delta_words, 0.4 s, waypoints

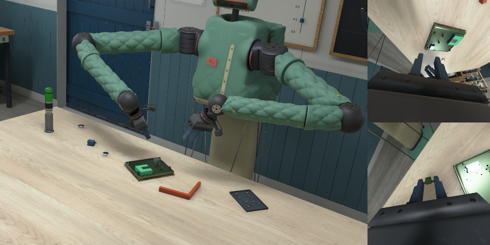R -94 795 1936, 42 84 35, 32 22 -92, 26. L 91 728 1774, -48 84 26, -77 -27 -57, 29. Base. Camera 898, 3 35 94, 100 -9 0

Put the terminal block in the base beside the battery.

R right 41 up 37 near 64 tipaway 22 cw 14 tipright 8 close 5 L left 72 up 14 away 44 tipaway 5 cw 5 tipleft 19 B500500500
